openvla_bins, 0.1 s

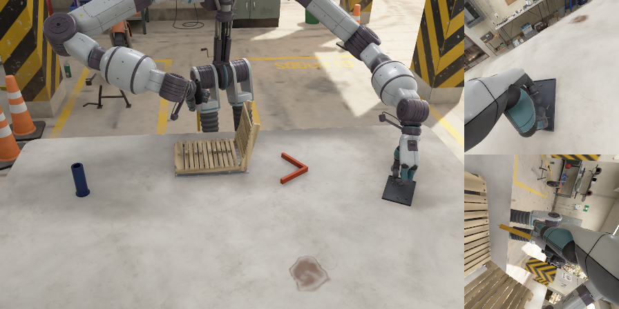R -67 -207 1725, 84 19 51, -42 -37 83, 0, tips 86 117 98, 31 58 100, 7 49 87. L 584 92 1597, -11 80 59, -3 -60 80, 2, tips 24 -42 133, 27 -74 135, 9 -55 93. Base. Camera 966, 0 -84 -54

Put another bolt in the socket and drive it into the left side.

128 130 129 128 128 128 0 128 128 128 128 128 128 128 128 128 128 128 128 128 128 128 4 128 128 128 128 128 128 128 128 128 128 128 128
